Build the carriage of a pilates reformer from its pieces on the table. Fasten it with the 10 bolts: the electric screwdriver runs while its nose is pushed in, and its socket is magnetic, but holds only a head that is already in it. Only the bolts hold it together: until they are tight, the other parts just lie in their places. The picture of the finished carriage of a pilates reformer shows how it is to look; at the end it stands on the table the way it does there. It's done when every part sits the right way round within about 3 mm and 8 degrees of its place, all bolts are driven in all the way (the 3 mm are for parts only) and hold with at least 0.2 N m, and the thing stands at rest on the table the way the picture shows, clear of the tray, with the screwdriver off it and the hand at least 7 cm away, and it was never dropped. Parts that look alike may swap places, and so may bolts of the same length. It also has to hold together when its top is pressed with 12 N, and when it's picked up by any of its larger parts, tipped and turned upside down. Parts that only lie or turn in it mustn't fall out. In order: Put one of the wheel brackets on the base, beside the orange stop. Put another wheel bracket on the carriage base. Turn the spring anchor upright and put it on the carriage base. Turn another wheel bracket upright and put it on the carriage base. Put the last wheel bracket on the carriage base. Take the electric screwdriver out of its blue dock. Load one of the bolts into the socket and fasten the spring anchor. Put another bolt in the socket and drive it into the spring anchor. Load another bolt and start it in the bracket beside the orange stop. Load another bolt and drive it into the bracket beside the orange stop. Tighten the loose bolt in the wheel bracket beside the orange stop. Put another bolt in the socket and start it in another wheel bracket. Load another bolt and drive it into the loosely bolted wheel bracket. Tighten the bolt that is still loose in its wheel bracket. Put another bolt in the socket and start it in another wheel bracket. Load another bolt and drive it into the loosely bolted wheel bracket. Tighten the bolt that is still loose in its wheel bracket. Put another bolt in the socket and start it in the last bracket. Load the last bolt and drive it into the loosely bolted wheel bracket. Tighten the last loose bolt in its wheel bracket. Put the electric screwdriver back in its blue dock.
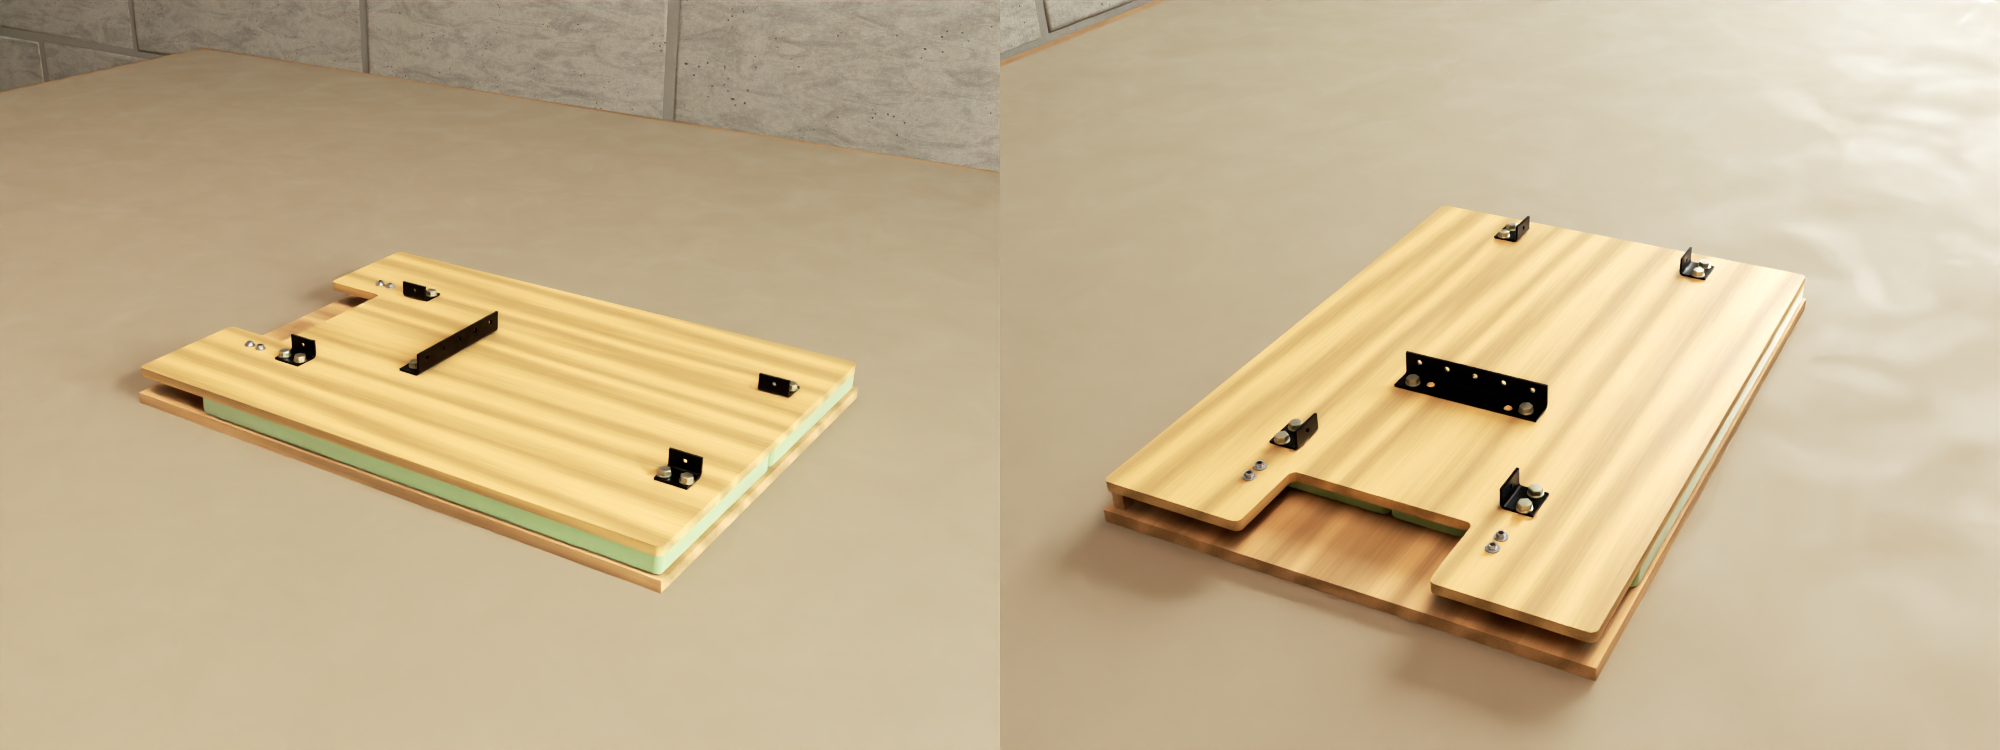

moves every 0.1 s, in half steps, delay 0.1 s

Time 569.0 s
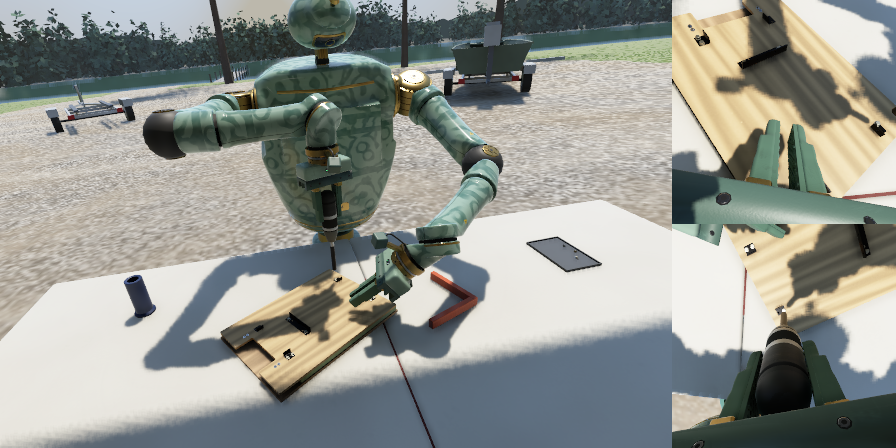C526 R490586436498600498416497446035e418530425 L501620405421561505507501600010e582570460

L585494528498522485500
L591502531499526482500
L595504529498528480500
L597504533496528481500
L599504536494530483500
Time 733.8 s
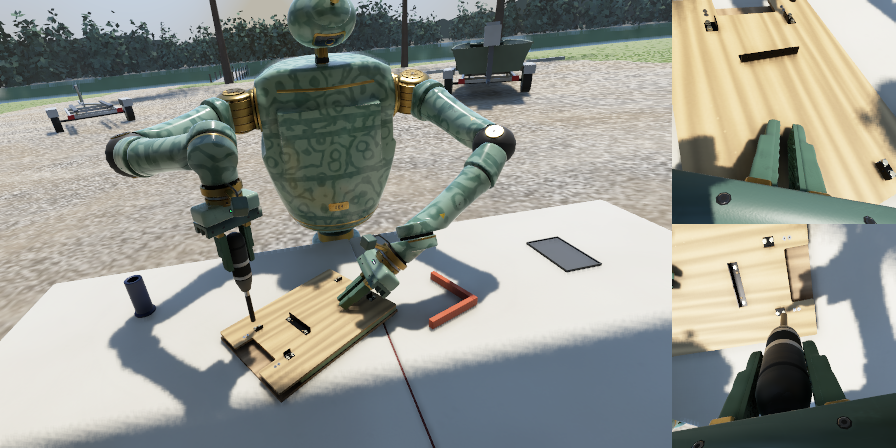C526 R447588397499600498435497424035e389541437 L493626409422559482479501598010e586558457

hold
R501500502
R501504502
R501506502
R500508500
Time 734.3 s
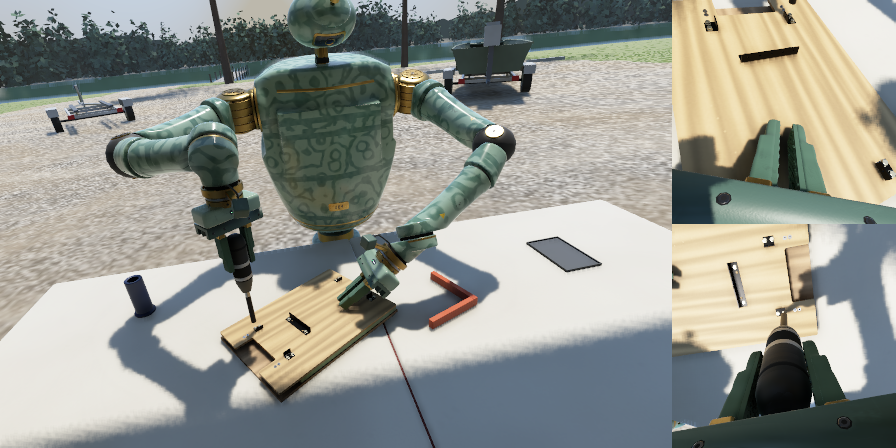C526 R448589397498600498435497424035e389541437 L493626409422559482479501598010e586558457

R498510501
R498510501
R498506501
R500504500
R500502500
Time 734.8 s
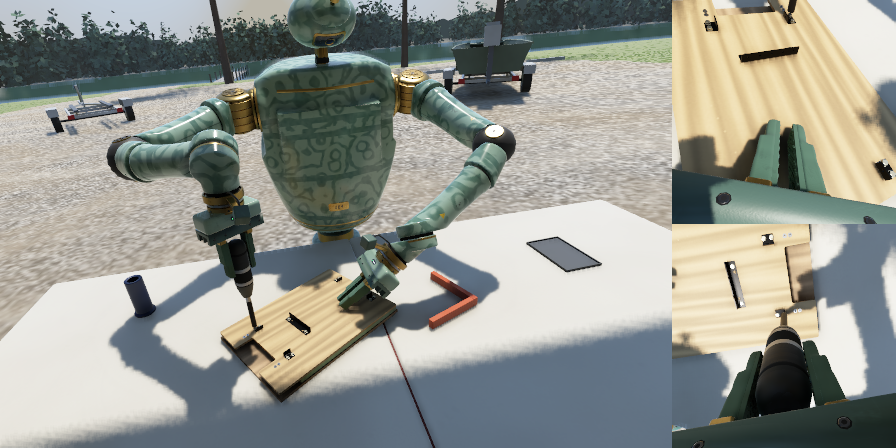C526 R447592397498600498435497424035e389543437 L493626409422559482479501598010e587558457

R501502502
R501502502
hold
R500502500
R498502501
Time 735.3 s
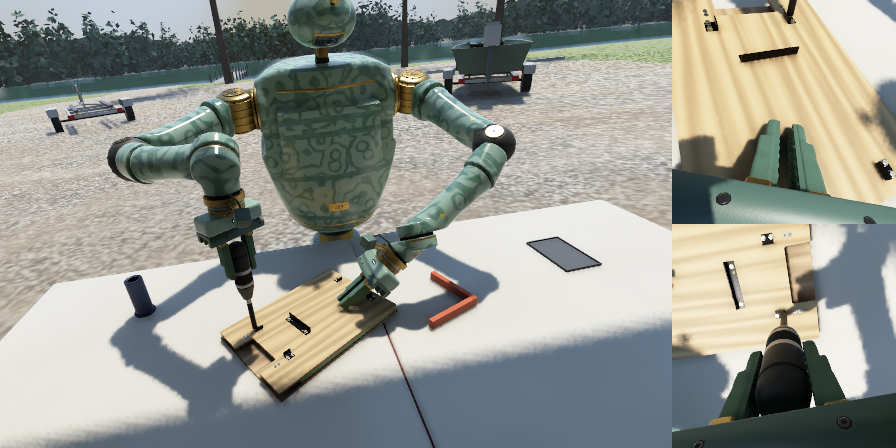C526 R447593397498600497435497424035e389544437 L493626409422559482479501598010e587558457

R498504501
R499506498
R499508498
R500508500
hold
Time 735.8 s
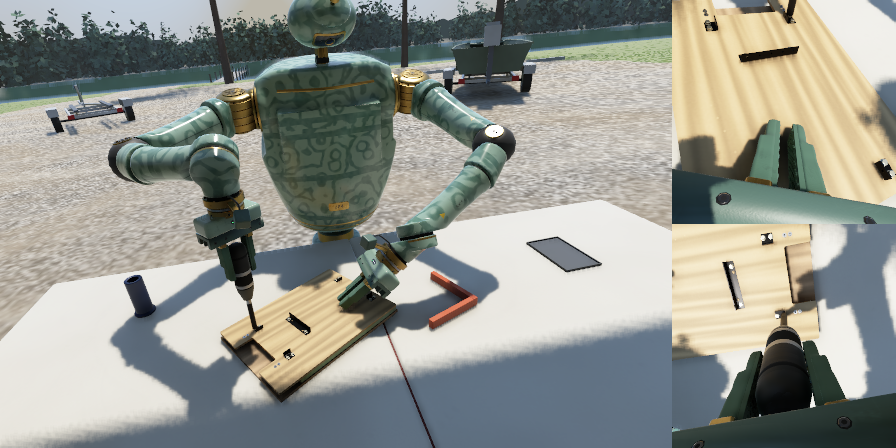C526 R447594397499600498435497424035e389544438 L493626409422559482478501598010e586558457

R503508501
hold
R501506502
R499506503
R498508501
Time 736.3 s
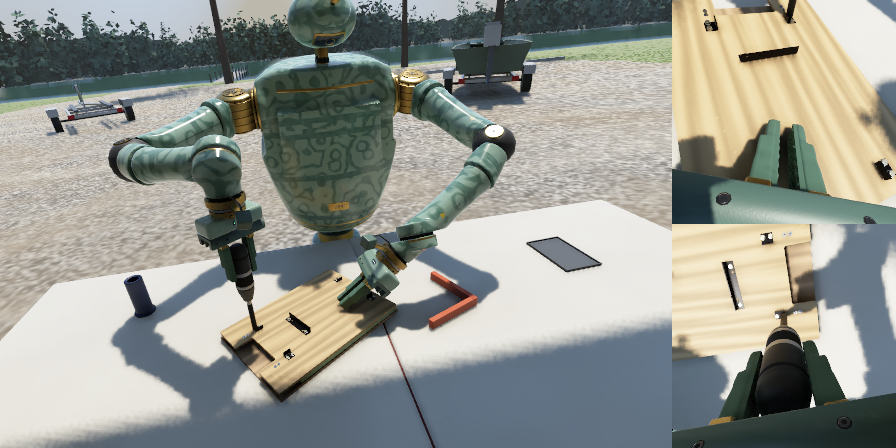C526 R447594397498600497435497424035e389544437 L493626409422559482478501598010e586558457

hold
R500508500
hold
R501508502
hold
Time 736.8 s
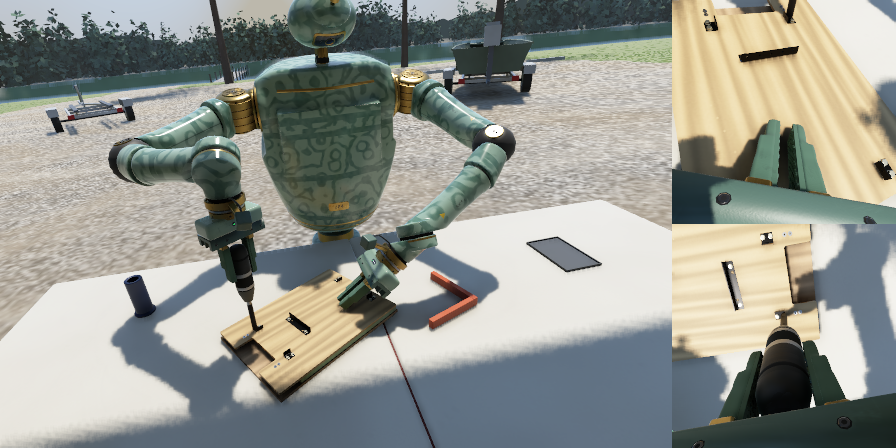C526 R447595397498600497435497424035e389545438 L493626409422559482478501598010e586558457

hold
hold
hold
hold
hold
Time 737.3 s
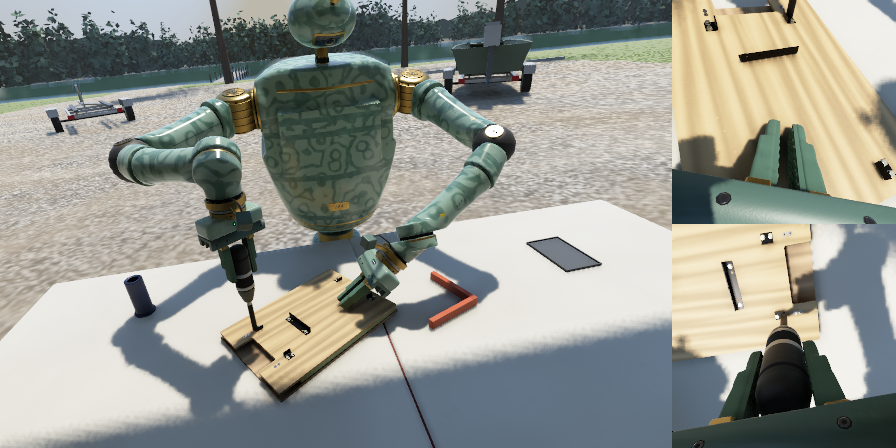C526 R447595397498600497435496424035e389545438 L493626409422559482478501598010e586558457

hold
hold
hold
hold
hold
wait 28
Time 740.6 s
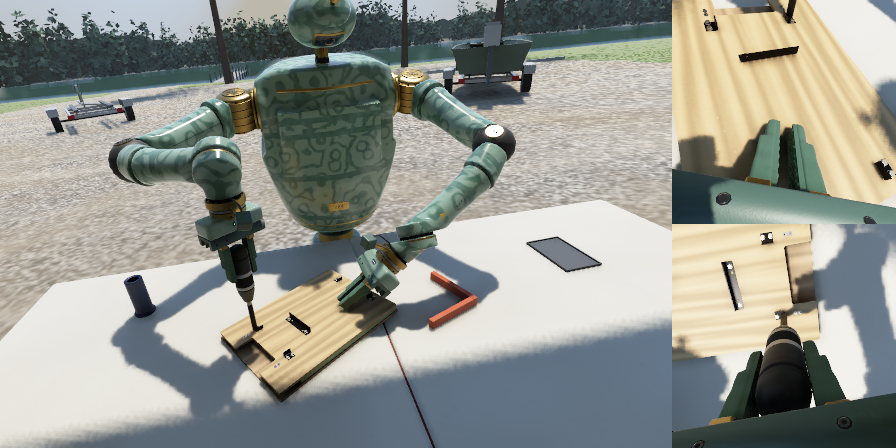C526 R447595397498600497435496424036e389545438 L493626409422559482478501598010e586558457

hold
hold
hold
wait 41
R500504500
R500502500
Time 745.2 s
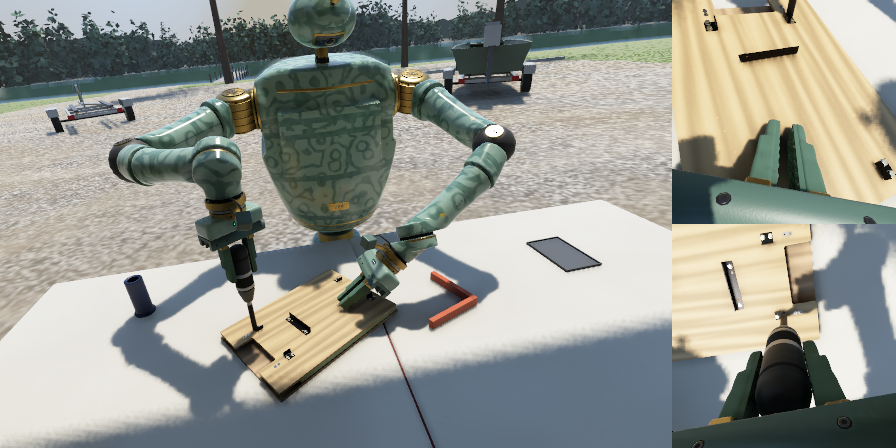C526 R447595397498600497435497424036e389545438 L493626409422559482478501598010e586558457

R500496500
R498490501
R495480503 L502506503
R490464506 L502504503
R477454512 L505500504
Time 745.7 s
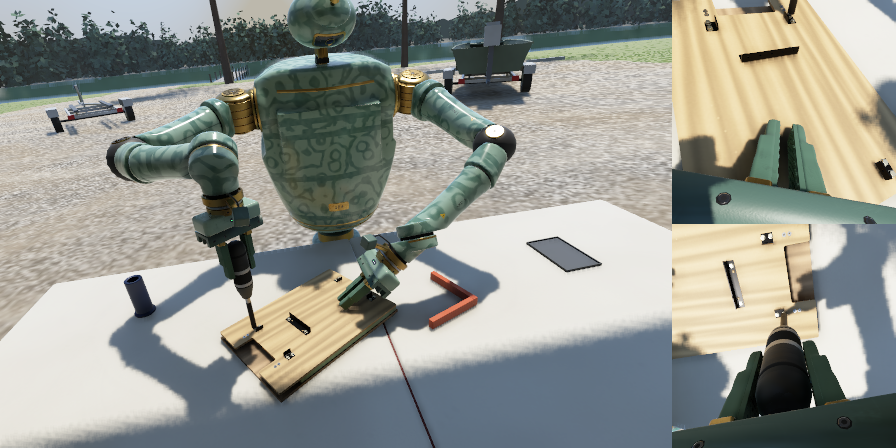C526 R447592398499600497435497424036e388543438 L493626409422559482479501598010e587558457

R459454518 L509492504
R437454524e452482533 L519478507
R422456529 L530468510501502497500
R418462531 L547466516501508495500
R416464532 L565468522503514489500
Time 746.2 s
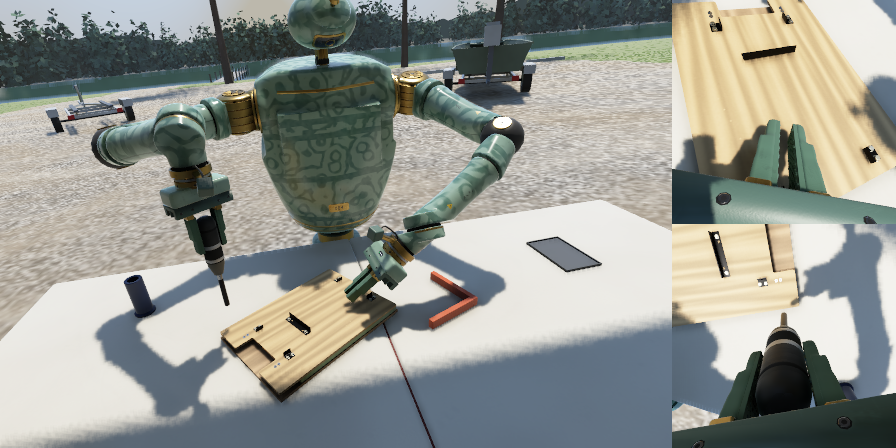C526 R432580403499600497435497424036e378538445 L498621411422561483480501598010e591554458

R415470533 L577478531503522482500
R411476535 L587484536503530475500
R407478535 L594486539503536470500
R407478535 L597488540499538468500
R407480535 L599490540498540466500e524448516
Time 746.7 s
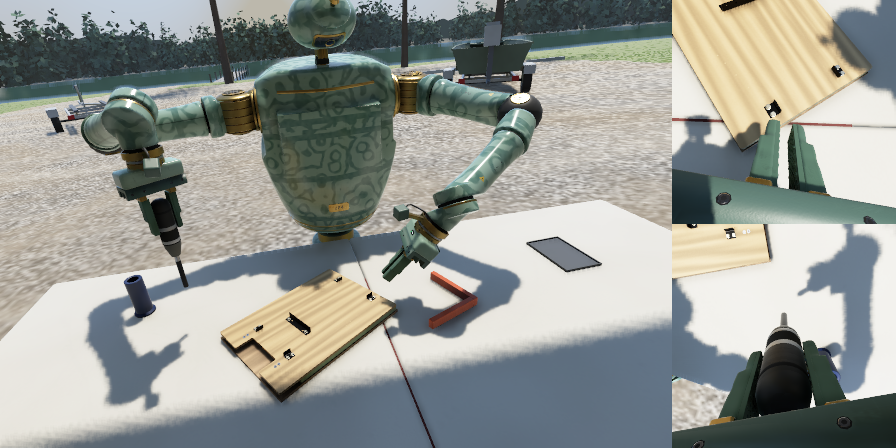C526 R408573412499600497435497424036e363534463 L521616419435576502505502600010e602543463

R410484536 L595490538496538467500
R407488535 L595488538494540466500
R407492535 L595488538491540466500
R415494533 L596488535488540468500
R427496526 L598488534487540471500
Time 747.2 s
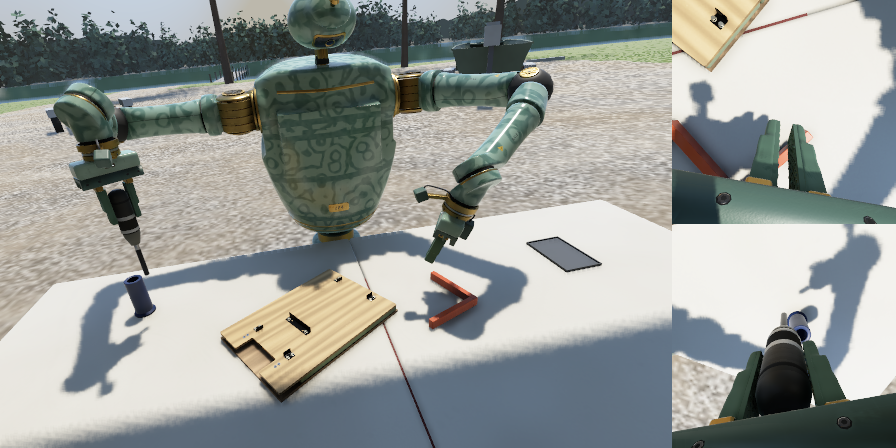C526 R383571422499600498435498424036e355531484 L547613429464592513540502592010e609531469

R449496519 L601486532485538472500
R466498513 L600484531482538471500
R484498508 L589484528483536473500e530480554
Re500500500 L573488524485530479500
L554490516488522484500
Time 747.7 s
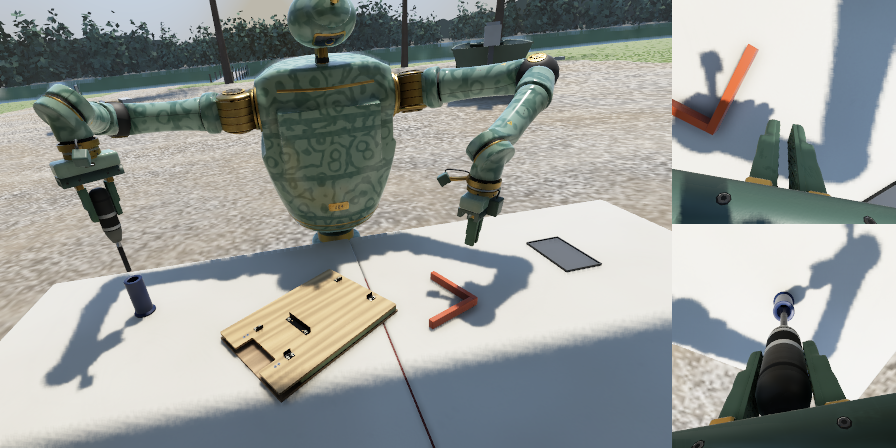C526 R373570426499600498435498424036e354530493 L573609436491600505568502573010e618525483

L535496512494514490500e517514532
L516496504497508495500
hold
hold
hold
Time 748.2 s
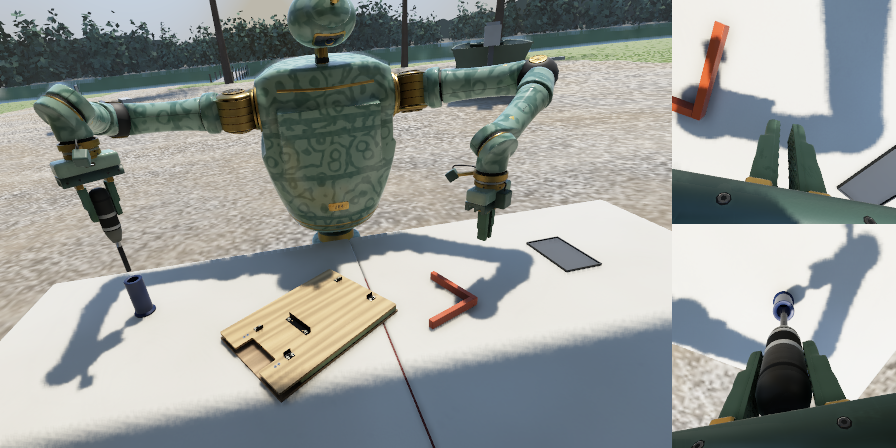C526 R373571426499600498435497424036e354530493 L579608438498600501575501566010e622527490

hold
L501498502
hold
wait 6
R501504502
R501512502
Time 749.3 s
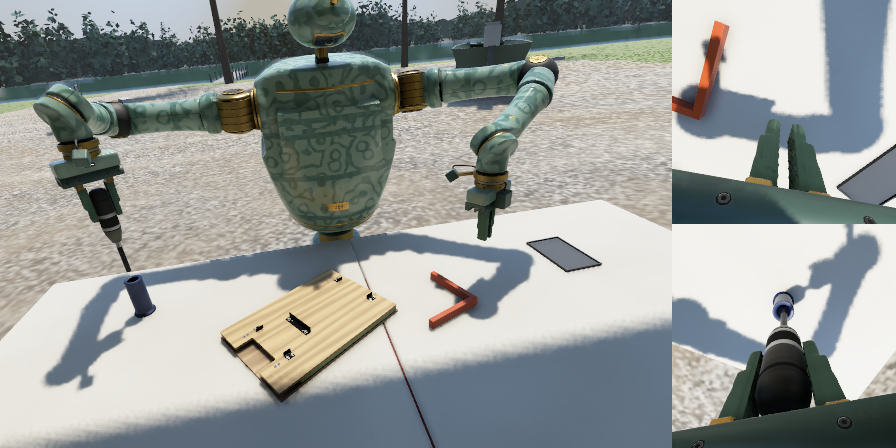C526 R373571426499600498435497424036e354530493 L579608438498600501575501566010e622527490

R501524502
R502536503
R502550503
R501556502
R500558500
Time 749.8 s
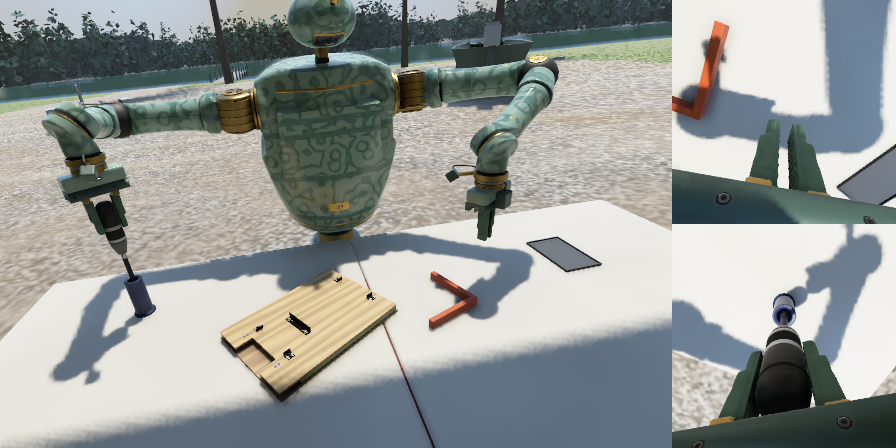C526 R373580426499600498435498424035e353530494 L579608438498600501575501566010e622527490

R500556500
R501550502
R501536502
R501524502
R501516502
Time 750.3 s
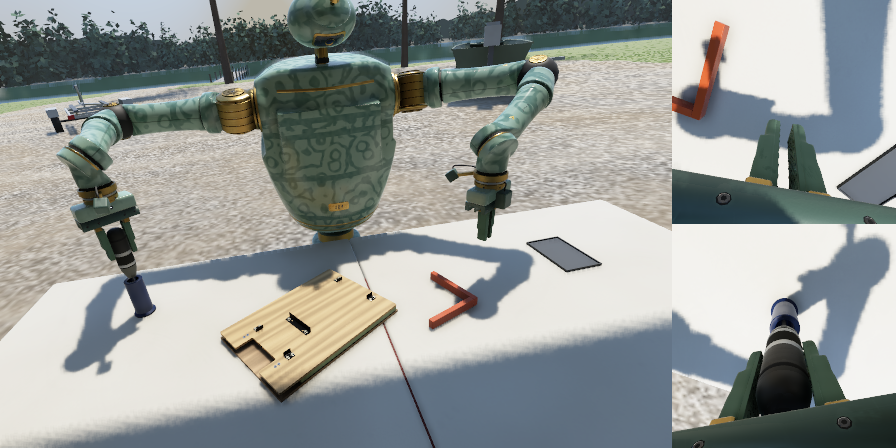C526 R373594426499600498435497424035e353531494 L579608438498600501575501566010e622527490

R501512502
R500508500
R501504502
hold
R502500503
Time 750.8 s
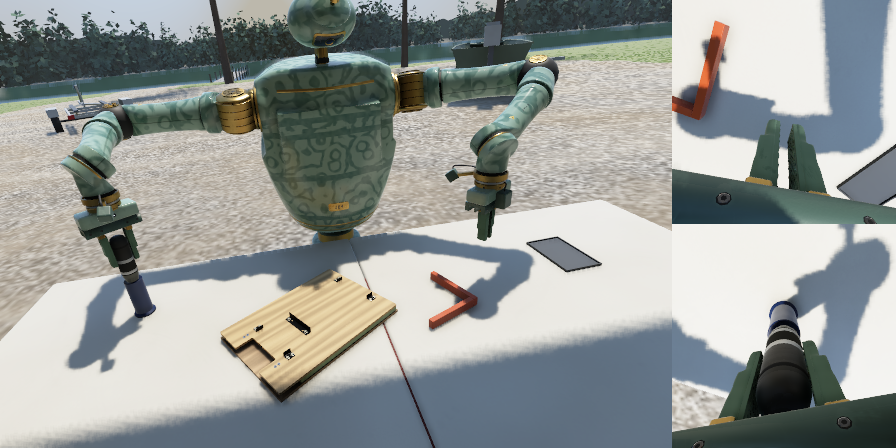C526 R373598426498600497435497424035e353531493 L579608438498600501575501566010e622527490

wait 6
R501502502502500499535
hold
hold
hold
R499496503
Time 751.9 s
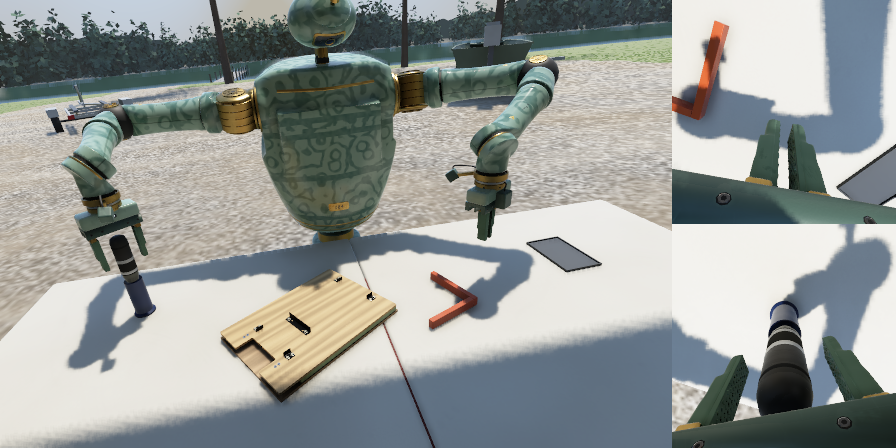C526 R373598426498600498435497424070e353531493 L579608438498600501575501566010e622527490

R499490503
R500478500
R500462500e499506503
R500448500
R498434501
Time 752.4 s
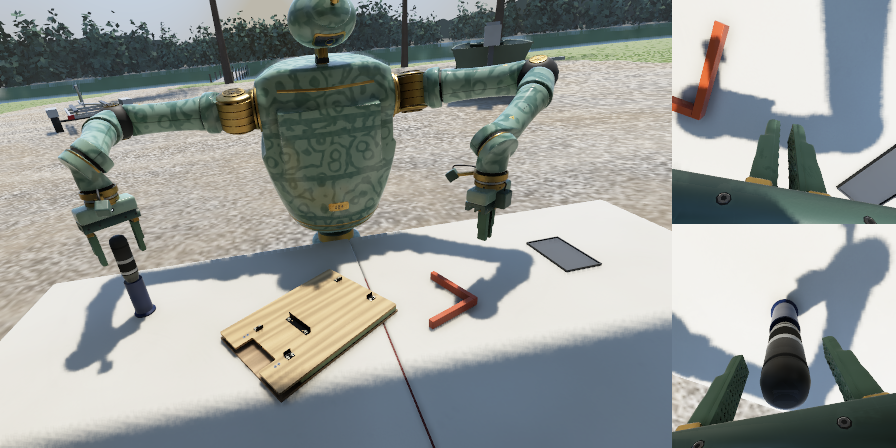C526 R373594426499600498435497424070e353531494 L579608438498600501575501566010e622527490

R499428503
R501434502
R502446499
R502462499
R498478501
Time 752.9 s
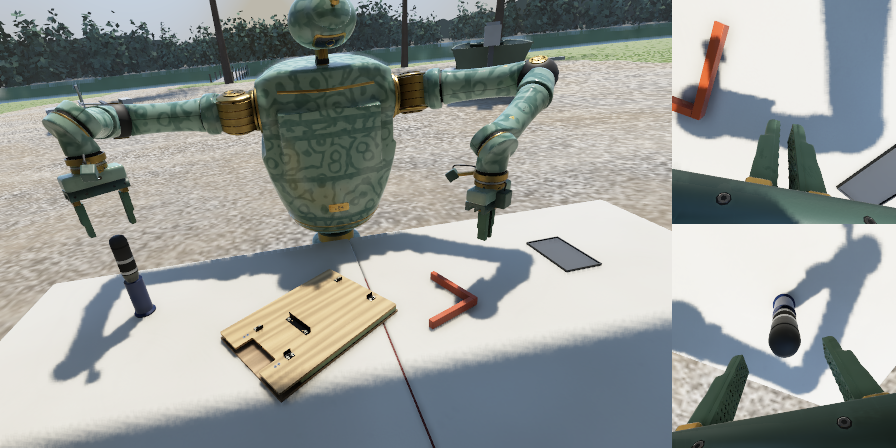C526 R373576426499600497435497424070e353531494 L579608438498600501575501566010e622527490

hold
hold
hold
hold
hold
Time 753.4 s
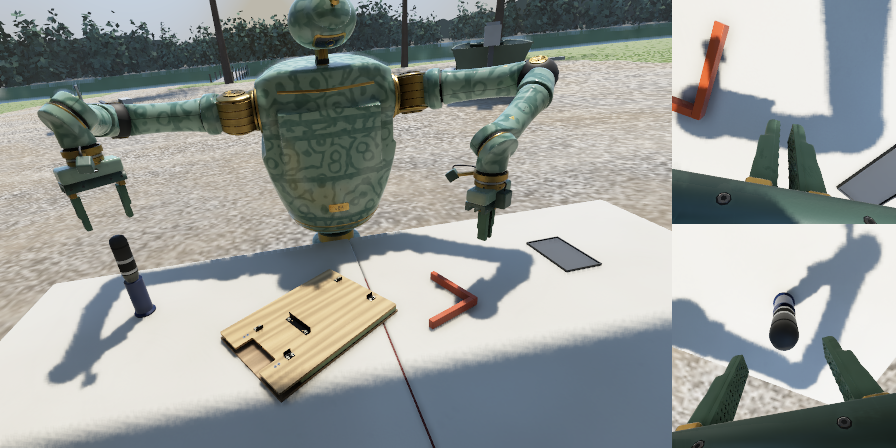C526 R373574426499600498435497424070e354530493 L579608438498600501575501566010e622527490

hold
hold
hold
hold
hold
